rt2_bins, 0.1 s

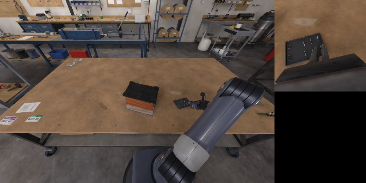R 541 -340 27, 72 7 -69, 23 -96 14, 12. Base. Head 0 45. Camera 22 152 698, 70 0 -71, 0 -100 0

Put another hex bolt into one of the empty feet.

0 128 128 127 128 128 128 227 128 128 128 128 128
